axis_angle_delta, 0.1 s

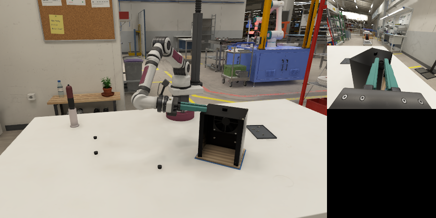R 460 -41 213, 31 95 -9, 95 -31 1, 15. Camera 1206 -345 497, -92 19 -34, 20 98 -1

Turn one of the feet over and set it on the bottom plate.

position: 0.2 0.0 -0.2; rotation: 0.20 0.98 0.00 0.5; gripper: 0.0
